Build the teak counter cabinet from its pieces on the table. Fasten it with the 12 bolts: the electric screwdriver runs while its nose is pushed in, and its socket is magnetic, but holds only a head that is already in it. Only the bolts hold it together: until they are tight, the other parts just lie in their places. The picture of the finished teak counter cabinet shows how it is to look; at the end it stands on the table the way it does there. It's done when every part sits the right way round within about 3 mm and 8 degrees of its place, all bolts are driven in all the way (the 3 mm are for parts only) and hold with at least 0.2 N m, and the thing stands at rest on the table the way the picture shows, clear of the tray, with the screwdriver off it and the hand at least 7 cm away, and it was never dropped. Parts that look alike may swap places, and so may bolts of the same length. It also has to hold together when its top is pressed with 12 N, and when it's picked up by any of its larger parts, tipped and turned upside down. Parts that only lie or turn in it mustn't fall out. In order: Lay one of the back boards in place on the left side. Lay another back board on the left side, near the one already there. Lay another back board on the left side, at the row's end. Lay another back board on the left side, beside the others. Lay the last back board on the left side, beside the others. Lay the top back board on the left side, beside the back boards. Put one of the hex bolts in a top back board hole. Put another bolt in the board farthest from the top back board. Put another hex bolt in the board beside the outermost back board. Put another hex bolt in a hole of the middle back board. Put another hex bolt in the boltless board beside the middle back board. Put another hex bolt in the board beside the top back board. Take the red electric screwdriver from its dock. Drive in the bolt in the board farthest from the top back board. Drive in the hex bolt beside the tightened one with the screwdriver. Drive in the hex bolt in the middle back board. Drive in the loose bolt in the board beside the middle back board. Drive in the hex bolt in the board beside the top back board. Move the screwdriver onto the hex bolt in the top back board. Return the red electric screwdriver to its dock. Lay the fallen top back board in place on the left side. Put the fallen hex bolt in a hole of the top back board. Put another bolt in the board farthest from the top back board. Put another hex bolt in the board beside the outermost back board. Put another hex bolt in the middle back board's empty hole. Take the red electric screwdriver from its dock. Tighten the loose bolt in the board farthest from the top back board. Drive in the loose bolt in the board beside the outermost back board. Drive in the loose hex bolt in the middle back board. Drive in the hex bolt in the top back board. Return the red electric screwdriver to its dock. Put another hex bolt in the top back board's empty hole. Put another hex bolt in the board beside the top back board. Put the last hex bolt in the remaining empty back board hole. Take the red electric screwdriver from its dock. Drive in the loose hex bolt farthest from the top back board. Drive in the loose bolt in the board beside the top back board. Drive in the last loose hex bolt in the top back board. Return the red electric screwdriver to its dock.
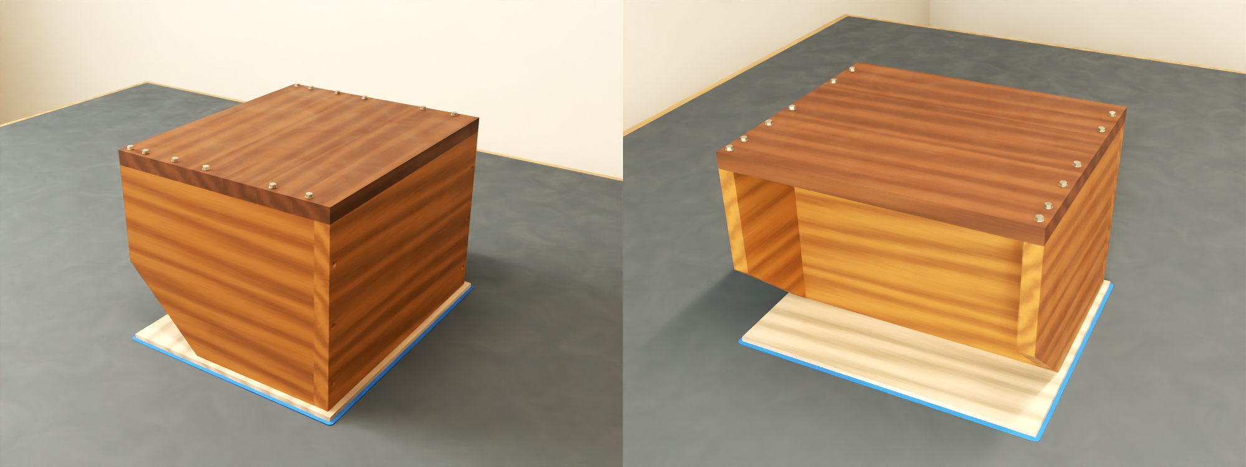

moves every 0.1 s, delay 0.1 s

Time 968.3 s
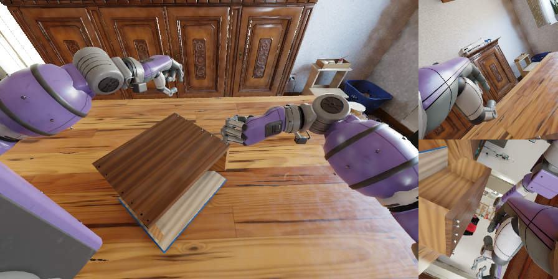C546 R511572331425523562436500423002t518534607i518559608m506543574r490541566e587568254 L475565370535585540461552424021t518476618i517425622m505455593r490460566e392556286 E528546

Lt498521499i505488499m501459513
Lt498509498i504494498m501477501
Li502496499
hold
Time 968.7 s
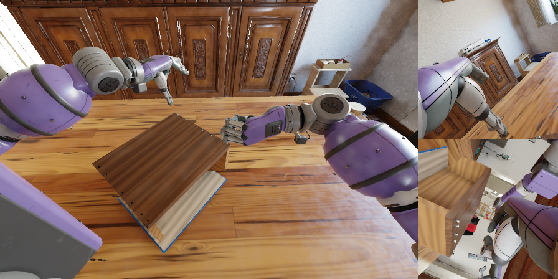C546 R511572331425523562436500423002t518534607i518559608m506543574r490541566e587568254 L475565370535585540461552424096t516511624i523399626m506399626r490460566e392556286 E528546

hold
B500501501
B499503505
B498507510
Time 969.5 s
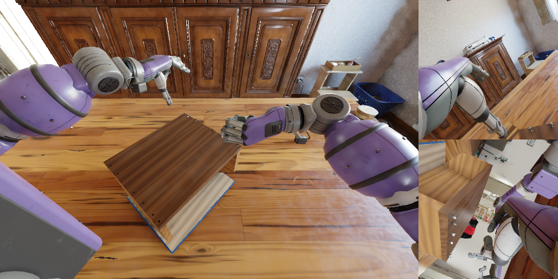C546 R511572331425523562436500423002t518534607i518559608m506543574r490541566e586568254 L475565370535585540461552424096t515512623i524394624m506394626r490460566e392556286 E528546

B494524532
B493527536
B492529540
B492532543
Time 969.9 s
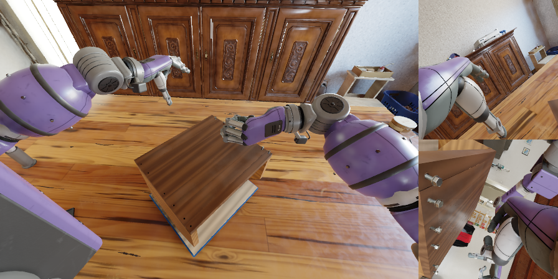C546 R511572331425523562436500423002t518534607i518559608m506543574r490541566e586568254 L475565370535585540461552424096t515512623i524394624m506394626r490460566e392556286 E528546

B491534546
B491536547
B490537549
B490538551
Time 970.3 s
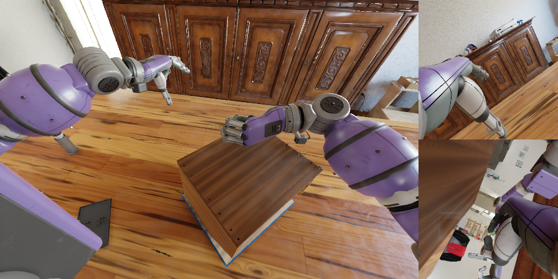C546 R511572331425523562436500423002t518534607i518559608m506543574r490541566e586568254 L475565370535585540461552424096t515512623i524394624m506394626r490460566e392556286 E528546

B490537551
B490538552
B490537550
B490537549
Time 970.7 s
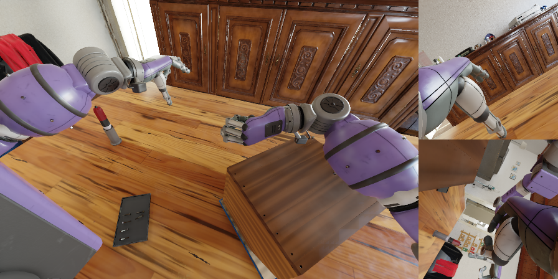C546 R511572331425523562436500423002t518534607i518559608m506543574r490541566e587568254 L475565370535584540461552424096t515512623i524394624m506394626r490460566e392556286 E528546

B491536548
B491535547
B491533545
B492531542
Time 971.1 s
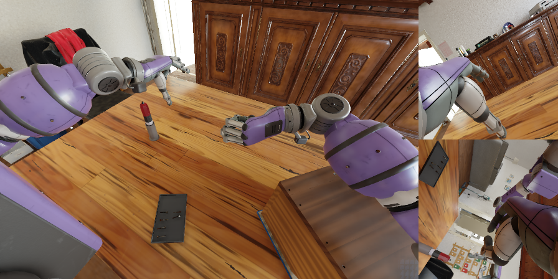C546 R511572331425523562436500423002t518534607i518559608m506543574r490541566e587568254 L475565370535584540461552424096t515512623i524394624m506394626r490460566e392556286 E528546

B493528538
B494525534
B494523531
B495520527
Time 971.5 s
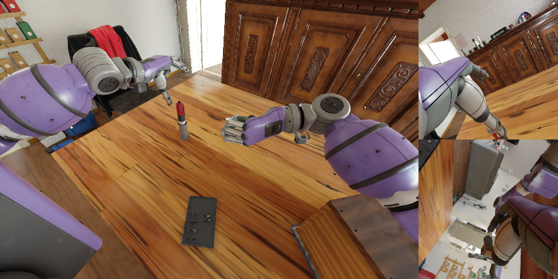C546 R511572331425523562436500423002t518534607i518559608m506543574r490541566e587568254 L475565370535584540461552424096t515512623i524394624m506394626r490460566e392556286 E528546

B496517522
B497513517
B498509512
B499505508
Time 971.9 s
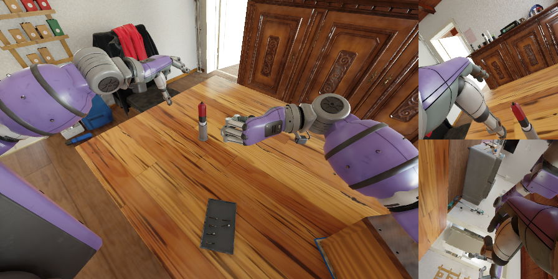C546 R511572331425523562436500423002t518534607i518559608m506543574r490541566e587568254 L475565370535584540461552424096t515512623i524394624m506394626r490460566e393556286 E528546

hold
hold
hold
hold
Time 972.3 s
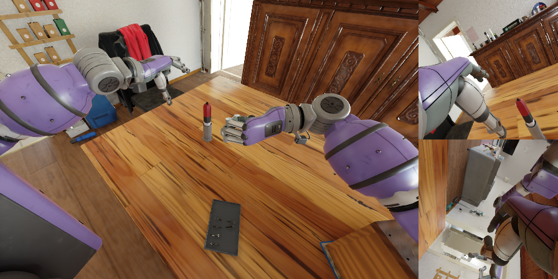C546 R511572331425523562436500423002t518534607i518559608m506543574r490541566e587568254 L475565370535585540461552424096t515512623i524394624m506394626r490460566e392556286 E528546

hold
hold
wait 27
Lt500494501i500504501m500502500
L499502503498501498500t500489501i500510501m500507500
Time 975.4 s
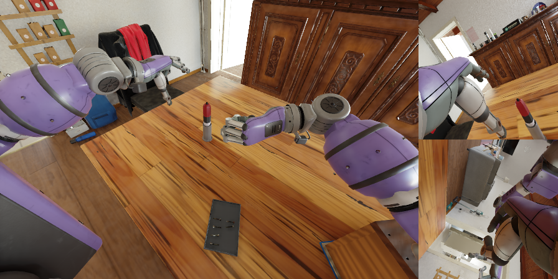C546 R511572331425523562436500423002t518534607i518559608m506543574r490541566e587568254 L475565370535585540461552424096t515512623i524394624m506394626r490460566e392556286 E528546

L497506508496501496500t500485501i500514501m500512500
L494511516492502492500t500487500i500512500m500511500
L492517523487503489500t500488500i500511500m500511500
L491522528484503487500t500494500i500509500m500512500e509499514
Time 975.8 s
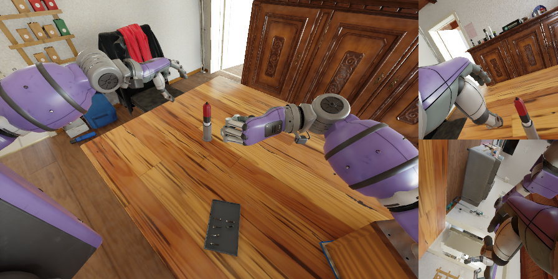C546 R511572331425523562436500423002t518534607i518559608m506543574r490541566e587568254 L474569374543585531463548421072t515495624i524410626m506406626r490460566e392553287 E528546

L493527530483503487500t500495500i500504500m500510500
L499531528482504489500i500503500m500505500
L505532524482505491500i500501500m500499500
L510536521482504494500t500498500m500499500r500500499
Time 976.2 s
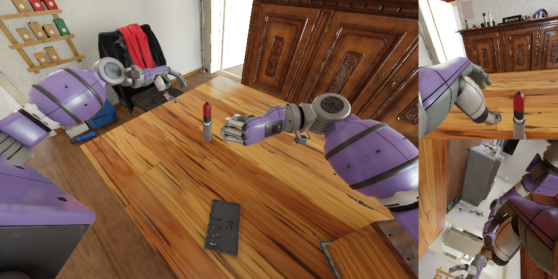C546 R511571331425523562436500423002t518534607i518559608m506543574r490541566e587568254 L473581386559580506465532412057t515489624i524417626m506416626r490460566e401559294 E528546

L514538518483503496500t500498500
L517539516483502499500r500500498
L518537513485501501500t500501500m500502500r500500501
L515528508489500502500
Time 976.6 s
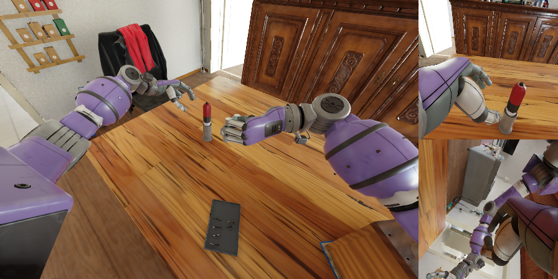C546 R511571331425523562436500423002t518534607i518559608m506543574r490541566e587568254 L480597392563575482461510408056t515487624i524417626m506415626r490460564e420567306 E528546

L510519504493500502500
L505510503496499501500
hold
hold
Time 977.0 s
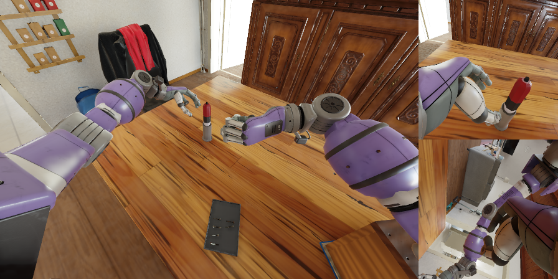C546 R511571331425523562436500423002t518534607i518559608m506543574r490541566e587568254 L484604394562574474461500408056t515488624i524417626m506417626r490460566e430567312 E528546

L499500500
hold
hold
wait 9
L501501499
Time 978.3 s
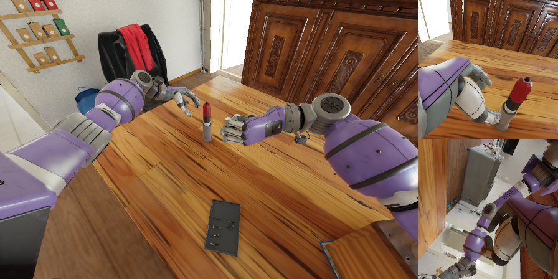C546 R511571331425523562436500423002t518534607i518559608m506543574r490541566e587568254 L483604394562574474462500408056t515488624i524417626m506417626r490460566e430567311 E528546

L504502497
L509504494
L516506491
L520507489
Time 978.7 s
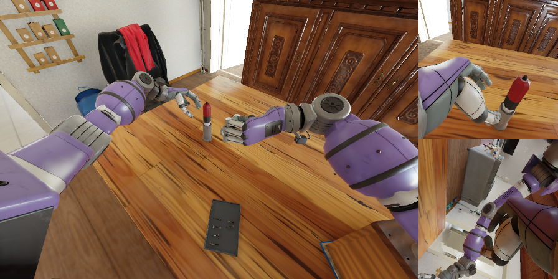C546 R511571331425523562436500423002t518534607i518559608m506543574r490541566e587568254 L485605392562574474462500408056t515488624i524417626m506417626r490460566e430568310 E528546

L522506489
L522505490
L522504491
L519503491
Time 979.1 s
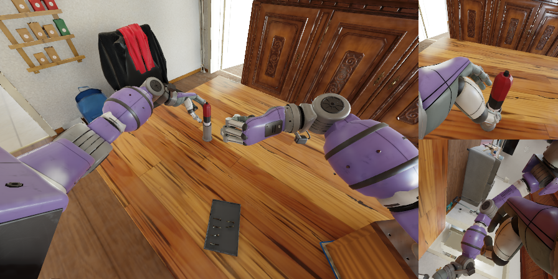C546 R511571331425523562436500423002t518534607i518559608m506543574r490541566e587568254 L495607388562574474462500408056t515488624i524417626m506417626r490460566e430572308 E528546

L516502493
L511501495
L506500497
L503500499e499497501
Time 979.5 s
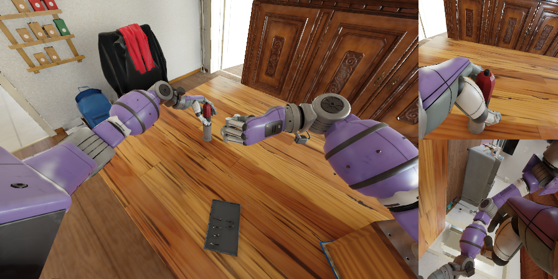C546 R511571331425523562436500423002t518534607i518559608m506543574r490541566e587568254 L502608385562574474462500408056t515488624i524417626m506417626r490460566e431574307 E528546

hold
hold
hold
hold
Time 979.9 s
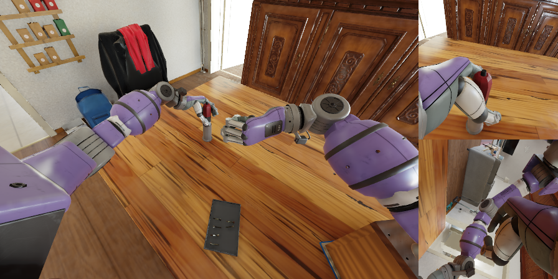C546 R511572331425523562436500423002t518534607i518559608m506543574r490541566e587568254 L502609385562574474462500408056t515488624i524417626m506417626r490460566e430573308 E528546

hold
Lt500498500i500502500m500503500
Lt500495500i500505500m500505500
Lm500505500
Lt500496500i500505500m501506500
Lt500496500i500505500m501506500
Lt500496500i500506500m500506500
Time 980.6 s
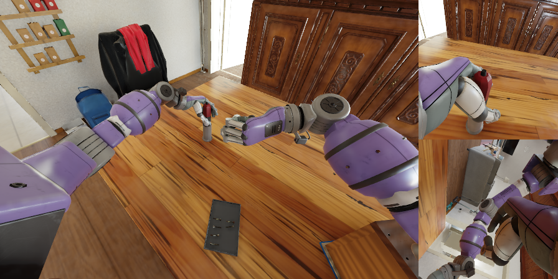C546 R511572331425523562436500423002t518534607i518559608m506543574r490541566e587568254 L502609385562574474462500408046t515484624i524422626m506423626r490460566e430573308 E528546

Lt500496500i500506500m500506500
Lt500496500i500506500m500506500
Lt500496500i500506500m500506500
Lt500496500i500506500m500506500
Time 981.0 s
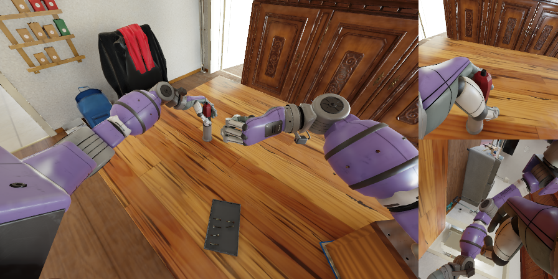C546 R511572331425523562436500423002t518534607i518559608m506543574r490541566e587568254 L502609385562574474462500408034t515479624i524430626m506431626r490460566e430573308 E528546

Lt500496500i500506500m500506500
Lt499496500i500506500m500506500
Lt499495500i500506500m500506500
Lt500495500i500506500m500506500
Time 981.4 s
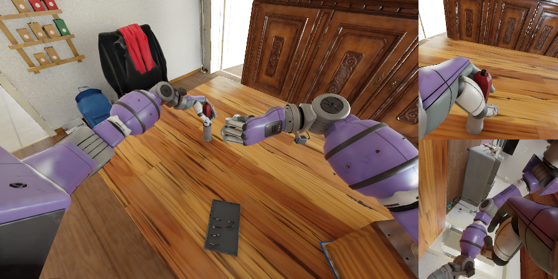C546 R511572331425523562436500423002t518534607i518559608m506543574r490541566e587568254 L502609385562574474462500408022t515475624i524437626m506438626r490460566e430573308 E528546

Lt500495500i500506500m500506500
Lt500495500i500506500m500501499
Lt500495500i500507500
Lt500495500
